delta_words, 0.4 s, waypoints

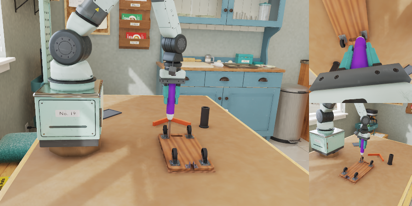R 77 277 1075, 0 100 -1, -99 0 -11, 32. Camera 453, 1 26 97, 100 -4 0

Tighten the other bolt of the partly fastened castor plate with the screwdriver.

R down 3 tipleft 1 close 31
